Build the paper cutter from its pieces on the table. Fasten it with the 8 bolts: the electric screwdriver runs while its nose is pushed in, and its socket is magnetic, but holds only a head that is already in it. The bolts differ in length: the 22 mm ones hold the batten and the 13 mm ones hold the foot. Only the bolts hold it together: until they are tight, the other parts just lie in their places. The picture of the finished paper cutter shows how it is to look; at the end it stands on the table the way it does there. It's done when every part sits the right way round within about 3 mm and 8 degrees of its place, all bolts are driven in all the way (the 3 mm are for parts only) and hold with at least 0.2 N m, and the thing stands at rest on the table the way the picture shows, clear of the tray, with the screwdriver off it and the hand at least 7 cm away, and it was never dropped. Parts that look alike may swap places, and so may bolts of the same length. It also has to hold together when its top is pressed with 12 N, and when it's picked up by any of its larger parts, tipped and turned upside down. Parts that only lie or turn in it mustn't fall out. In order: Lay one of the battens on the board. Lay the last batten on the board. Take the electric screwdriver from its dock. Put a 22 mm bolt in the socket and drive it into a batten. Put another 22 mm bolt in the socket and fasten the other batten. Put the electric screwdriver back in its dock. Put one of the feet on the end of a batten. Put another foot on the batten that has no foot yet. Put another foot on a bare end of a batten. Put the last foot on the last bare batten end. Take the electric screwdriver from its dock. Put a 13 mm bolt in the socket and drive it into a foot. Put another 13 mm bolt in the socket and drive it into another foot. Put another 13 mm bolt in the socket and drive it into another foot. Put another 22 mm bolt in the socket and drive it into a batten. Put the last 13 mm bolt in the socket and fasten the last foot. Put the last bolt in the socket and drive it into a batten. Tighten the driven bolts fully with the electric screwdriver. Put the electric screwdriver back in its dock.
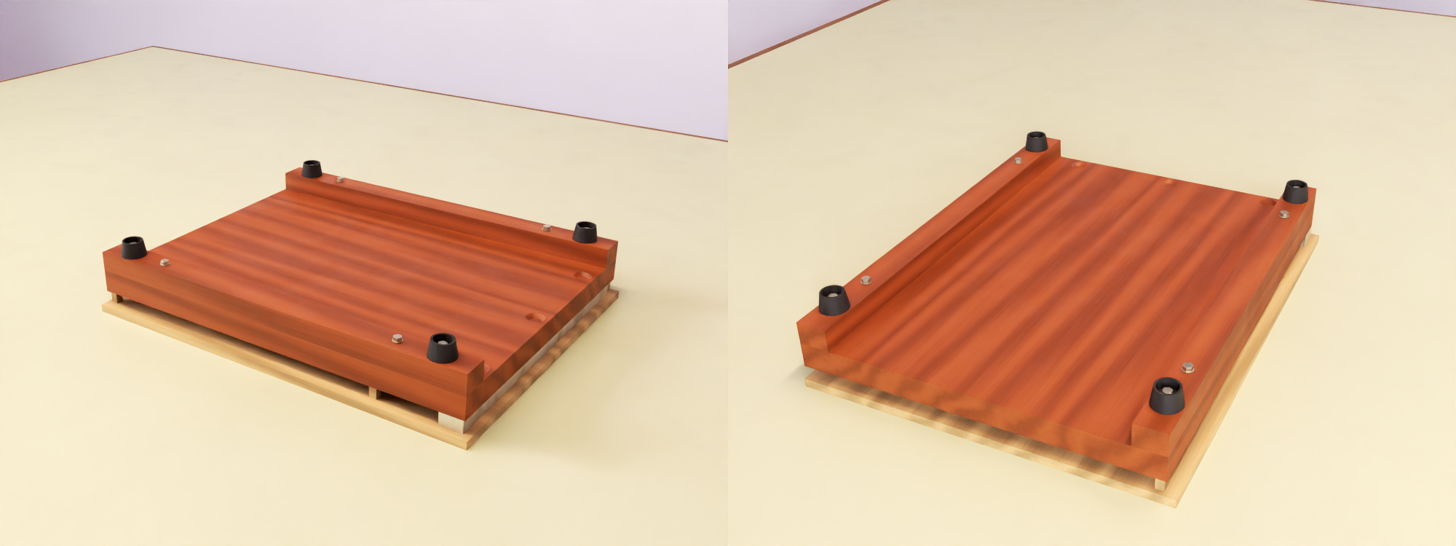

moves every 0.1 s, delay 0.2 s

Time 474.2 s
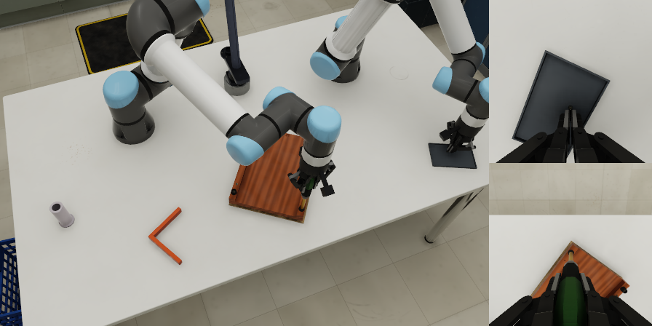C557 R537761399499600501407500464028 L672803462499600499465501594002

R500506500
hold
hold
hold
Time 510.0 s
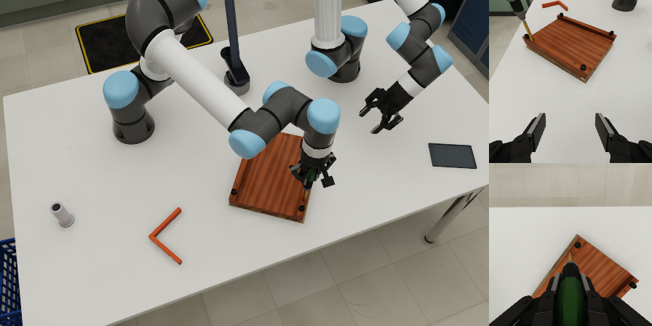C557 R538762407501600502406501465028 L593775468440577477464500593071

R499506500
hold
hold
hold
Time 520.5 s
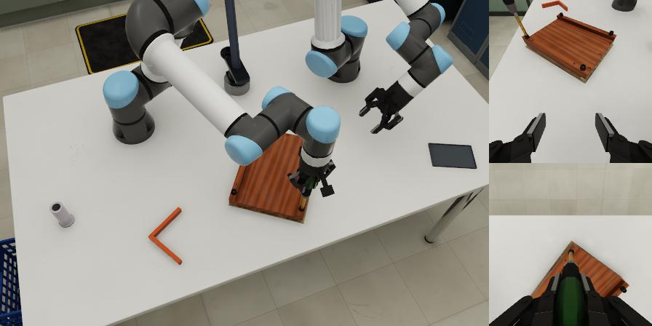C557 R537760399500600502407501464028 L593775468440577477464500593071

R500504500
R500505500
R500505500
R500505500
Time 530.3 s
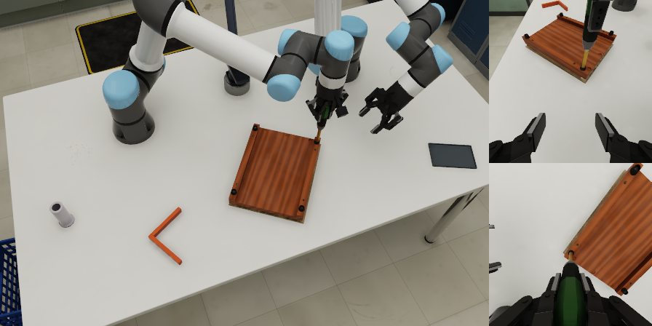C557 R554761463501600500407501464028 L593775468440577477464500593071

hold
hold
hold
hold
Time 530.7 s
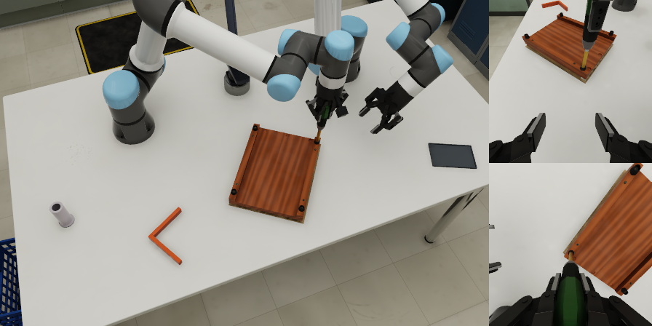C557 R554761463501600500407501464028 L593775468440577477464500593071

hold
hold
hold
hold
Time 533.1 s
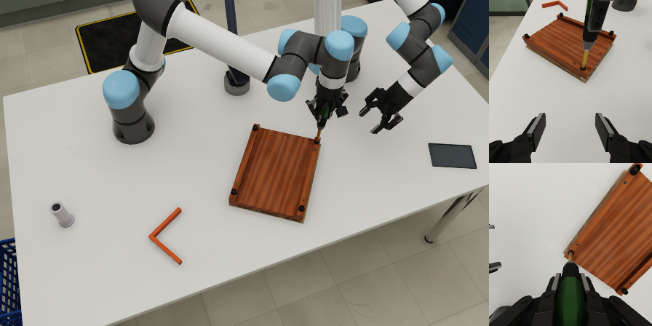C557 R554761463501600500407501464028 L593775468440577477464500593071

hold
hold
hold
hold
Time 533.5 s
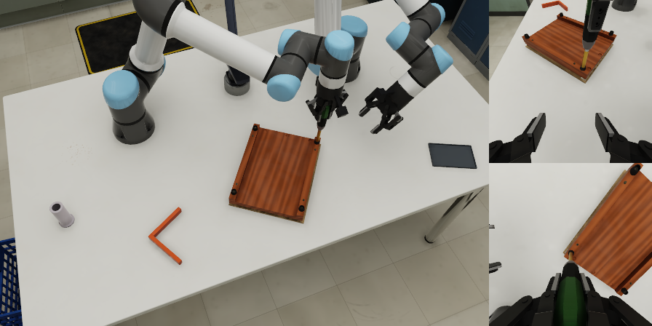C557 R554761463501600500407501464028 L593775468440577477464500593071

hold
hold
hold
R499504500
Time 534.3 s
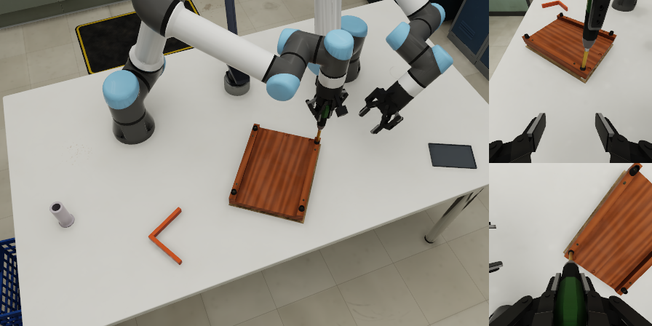C557 R554760463501600500407501464028 L593775468440577477464500593071

R471469510
R459476514
R451490515 L500500500
R447498514
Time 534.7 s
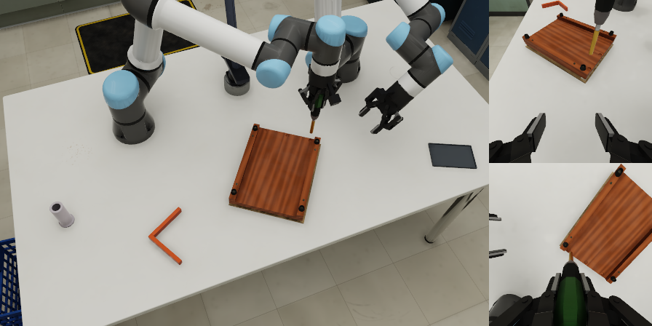C557 R545750466502600501407502464028 L593775468440577477464500593071

R446499512501500501500
R448499511
R449500512
R456503512
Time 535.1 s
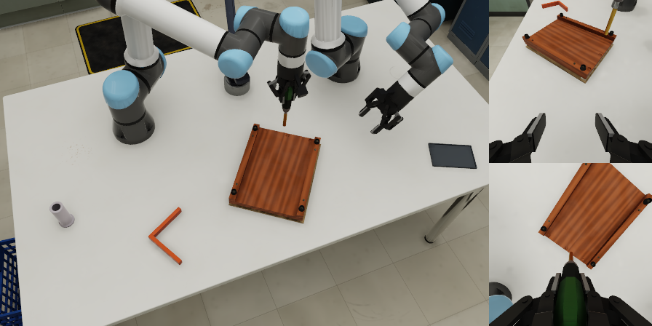C557 R522749472502600501407502464028 L593775468440577477464500593071

R462506511
R474507508
R486506505
R494504502
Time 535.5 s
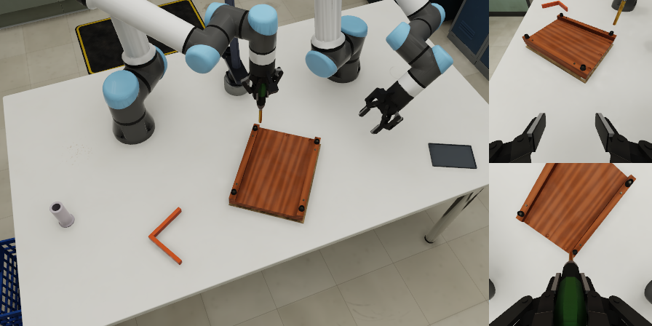C557 R504751477502600501407502464028 L592775468440577477464500593071

hold
hold
hold
hold
hold
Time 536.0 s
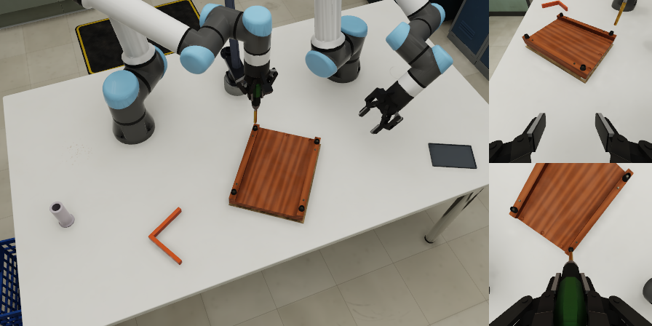C557 R501752477501600501407501464028 L592775468440577477464500593071

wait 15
R500502500
R500508500
R500511500
R501510500
R500506500
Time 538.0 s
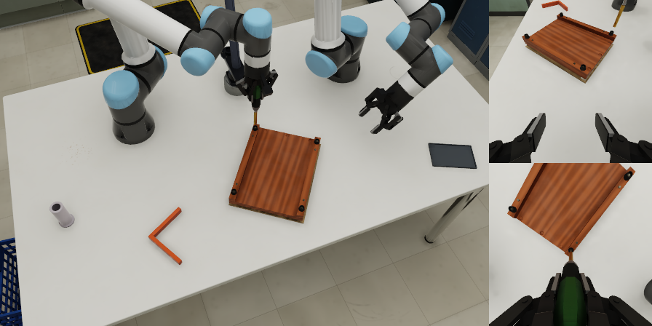C557 R501755477501600502407501464028 L592775468440577477464500593071

R500503500
R500502500
hold
hold
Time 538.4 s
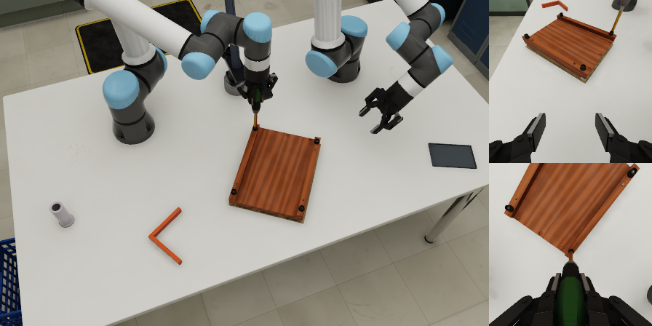C557 R501758477501600501407501464028 L592775468440577477464500593071

R500499500
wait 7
R500500500
R500503500
R500505500
R500505500
R500505500
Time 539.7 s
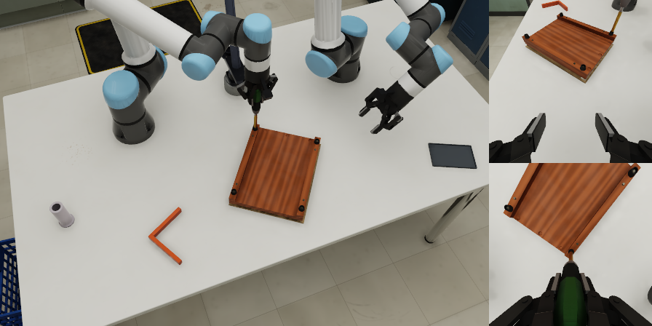C557 R501758477501600501407501464028 L592775468440577477464500593071

R500506500
hold
R500504500
hold
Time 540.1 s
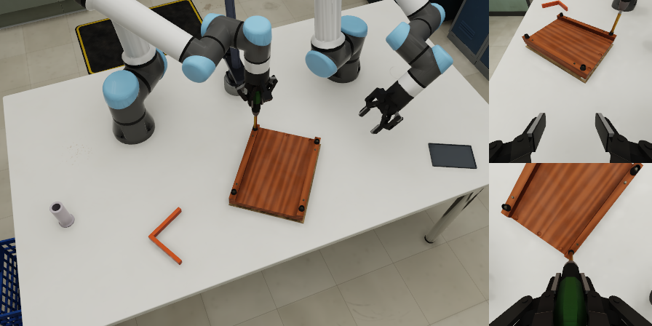C557 R501760477501600501407501464028 L592775468440577477464500593071

R500504500
R500504500
hold
R500504500
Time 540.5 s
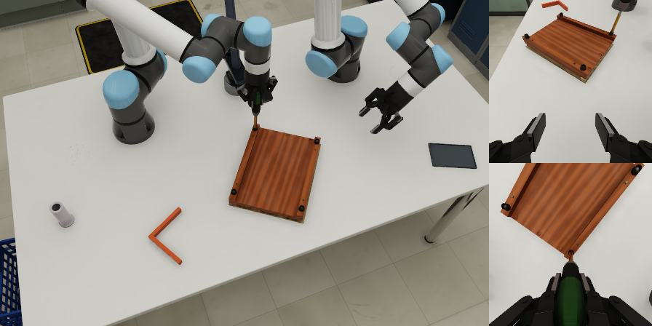C557 R501761477501600501407501464028 L592775468440577477464500593071

R500505500
hold
hold
hold
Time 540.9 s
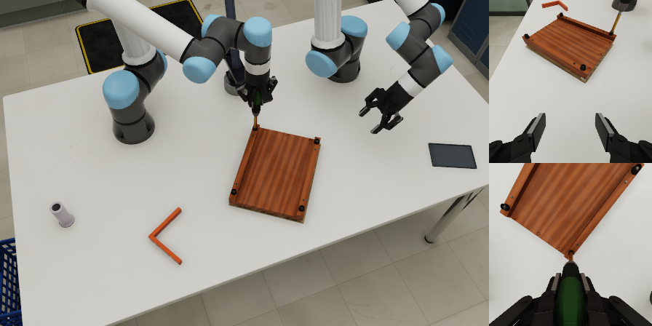C557 R501761477501600501407501464028 L592775468440577477464500593071

hold
hold
hold
hold
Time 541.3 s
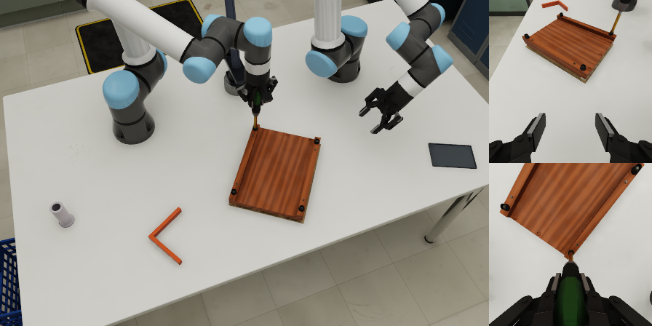C557 R501761477500600501407501464028 L592775468440577477464500593071

hold
hold
hold
hold
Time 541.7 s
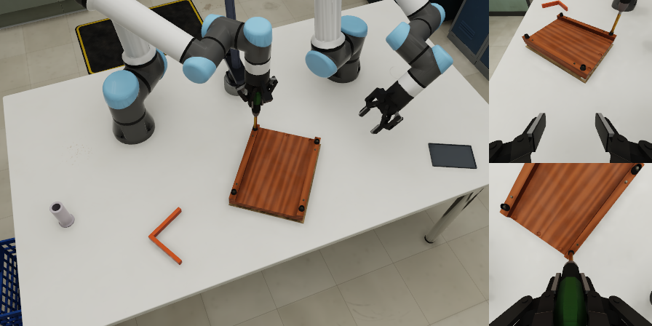C557 R501761477500600501407501464028 L592775468440577477464500593071

hold
hold
hold
R499503500
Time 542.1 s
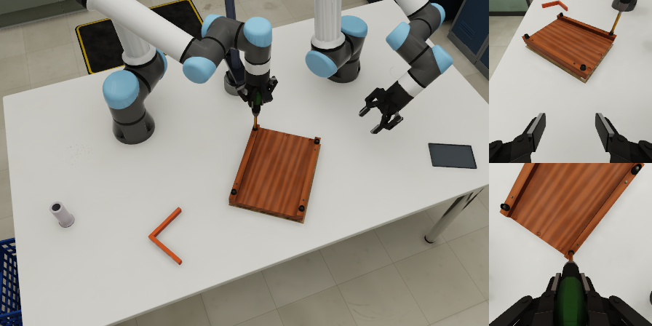C557 R501761477500600501407501464028 L592775468440577477464500593071

R499500500
R499493501
R499485501
R497477491
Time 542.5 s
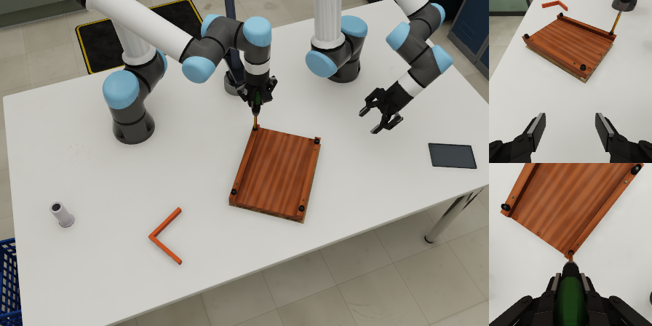C557 R501760477501600501407501464028 L592775468440577477464500593071

R494472474
R490477460
R486486453
R485491449
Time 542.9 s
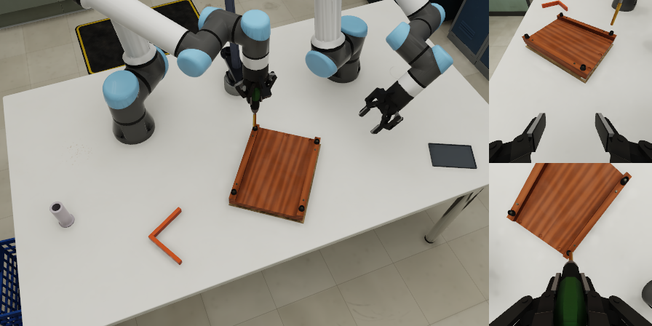C557 R500752472501600501407502464028 L592775468440577477464500593071

R486493447
R486496446
R485500446
R484503448
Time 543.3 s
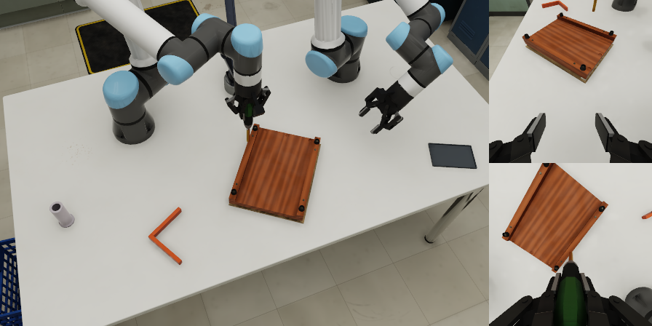C557 R494747451501600502407502464028 L592775468440577477464500593071

R483504448
R485505452
R489506461498501500500
R494507473
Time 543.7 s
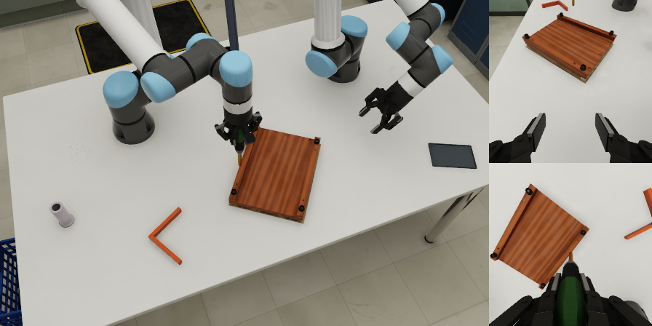C557 R487748428501600502407502464028 L592775468440577477464500593071

R497507484499500500500
R498506492
R499502497
hold
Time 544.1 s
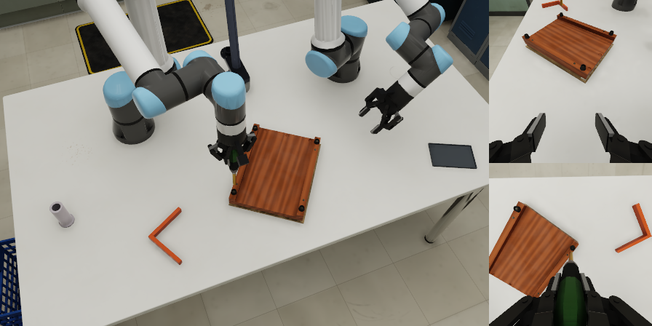C557 R484751415501600501406502465028 L592775468440577477464500593071

hold
hold
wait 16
R500502500
R500508500
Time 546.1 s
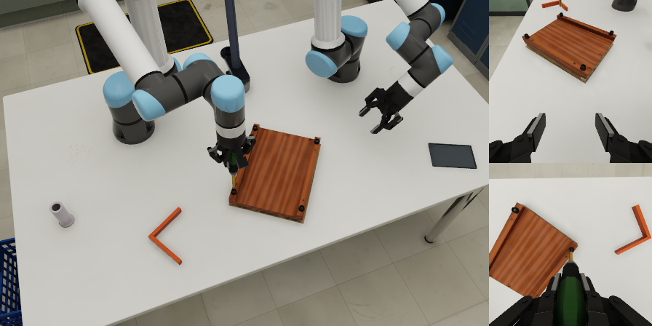C557 R484752414501600501406502465028 L592775468440577477464500593071

R499512499
R499511499
R499507500
R500504500
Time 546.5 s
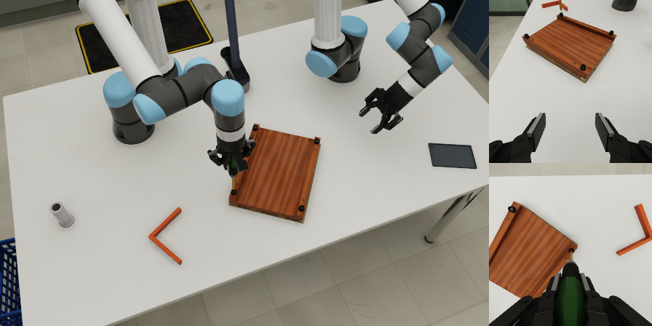C557 R484756414501600501406502465028 L592775468440577477464500593071

R500502500
R500501500
hold
hold
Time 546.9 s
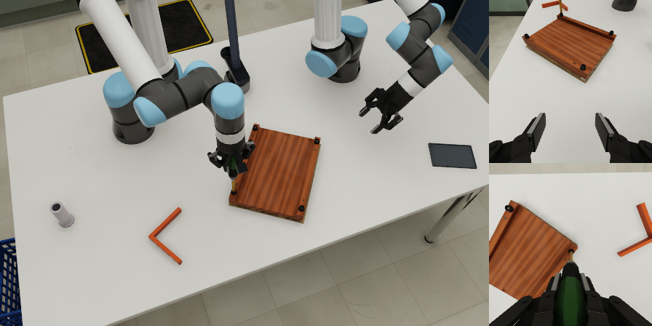C557 R484758414501600501406502465028 L592775468440577477464500593071

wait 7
R500500500
R500502500
R500504500
R500505500
R500506500
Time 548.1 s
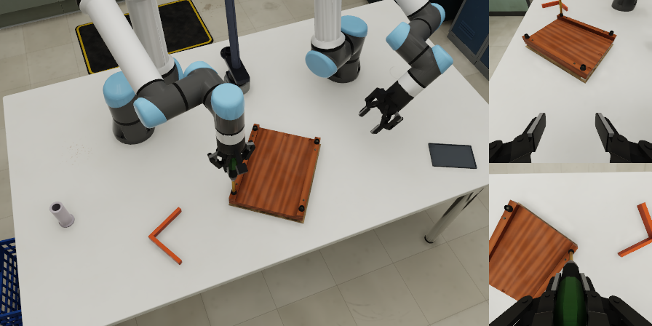C557 R484759414501600501406502465028 L592775468440577477464500593071

R500506500
R500504500
R500504500
hold
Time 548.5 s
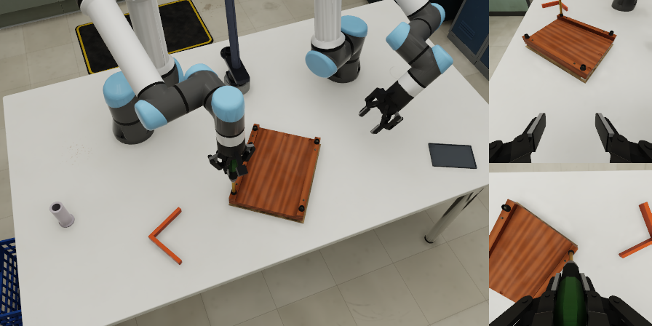C557 R484760414501600501406502465028 L592775468440577477464500593071

R500504501
R500504501
hold
R500505500
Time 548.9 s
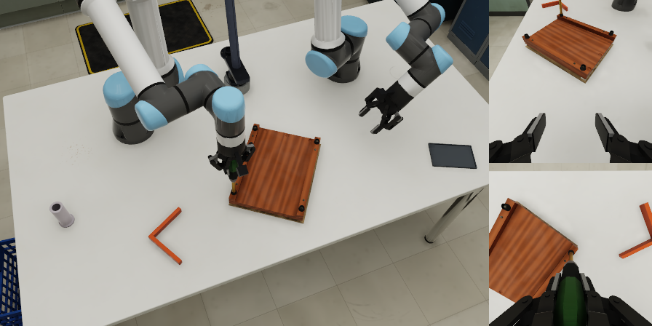C557 R484761414501600501407501464028 L592775468440577477464500593071

hold
hold
hold
hold
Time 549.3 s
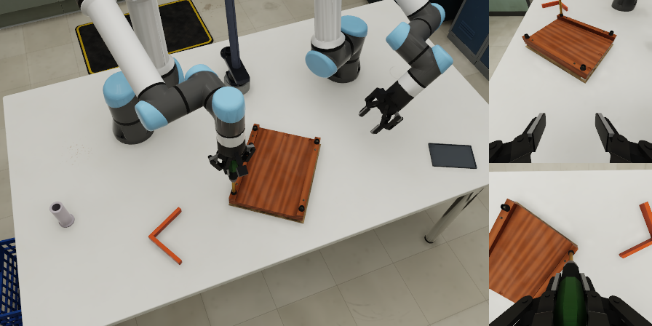C557 R484761414501600501406501465028 L592775468440577477464500593071

hold
hold
hold
hold
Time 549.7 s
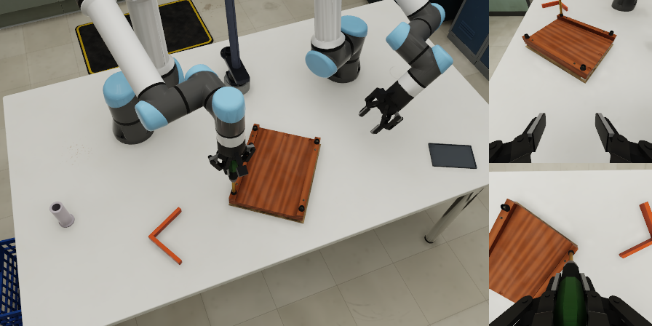C557 R484761414501600501406501465028 L592775468440577477464500593071

R500505501
hold
hold
hold
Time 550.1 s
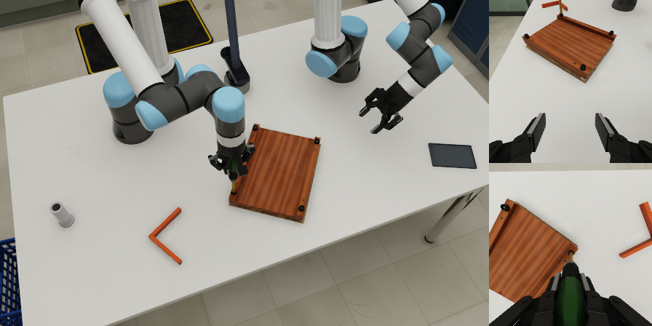C557 R484761414501600501406501465028 L592775468440577477464500593071

hold
hold
hold
hold
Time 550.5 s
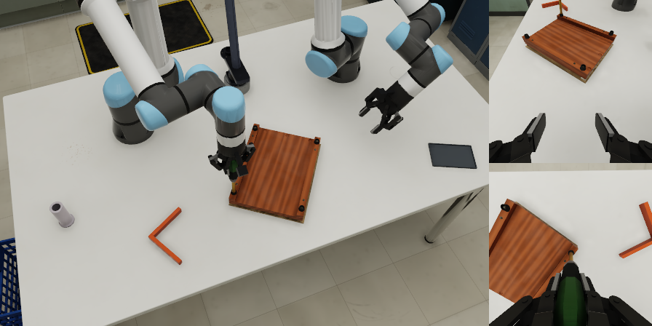C557 R484761414501600501406501465028 L592775468440577477464500593071

hold
hold
hold
hold
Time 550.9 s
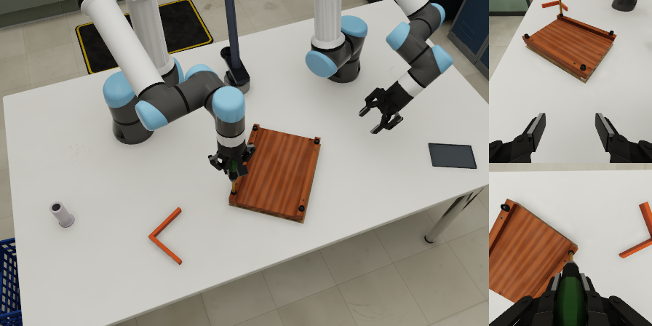C557 R484761414501600501406501465028 L592775468440577477464500593071

hold
hold
hold
hold
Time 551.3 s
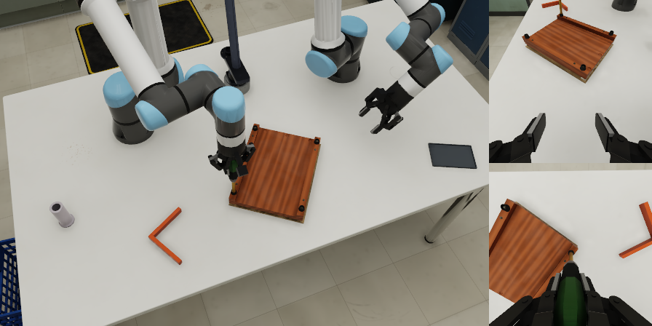C557 R484761414501600501406501465028 L592775468440577477464500593071

hold
hold
hold
hold
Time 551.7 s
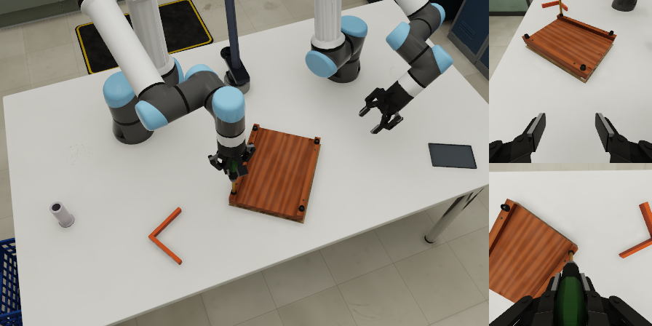C557 R484761414501600501406501465028 L592775468440577477464500593071

hold
hold
hold
hold
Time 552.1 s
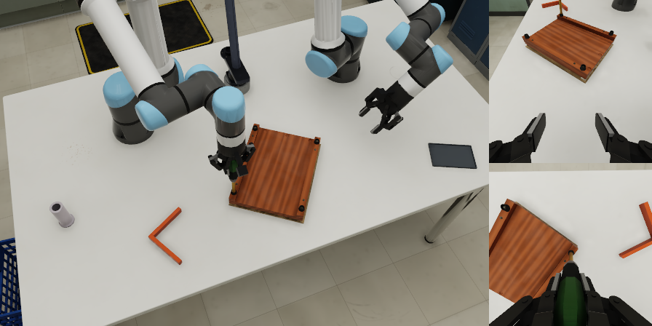C557 R484761414501600501406501465028 L592775468440577477464500593071

hold
hold
hold
hold
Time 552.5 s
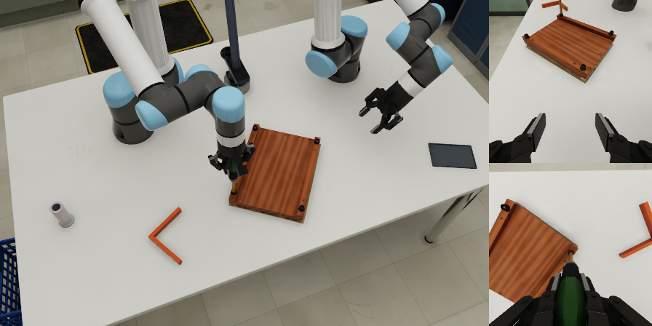C557 R484761414501600501406501465028 L592775468440577477464500593071

hold
hold
hold
hold
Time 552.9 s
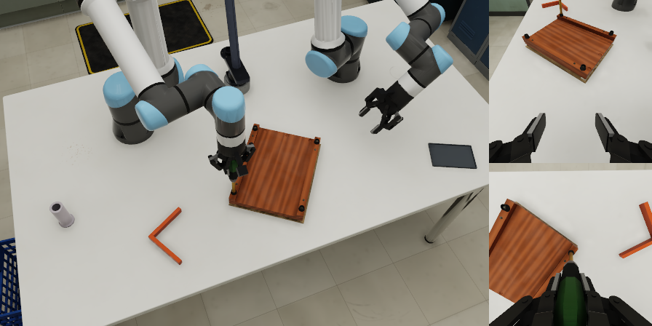C557 R484761414501600501406501465028 L592775468440577477464500593071

hold
R500503500
R500499500
R500491500
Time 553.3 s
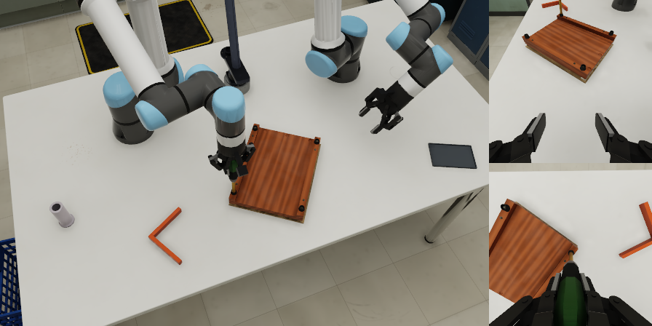C557 R484761414501600501406501465028 L592775468440577477464500593071

R500484500
R500480500
R499482500
R500488500
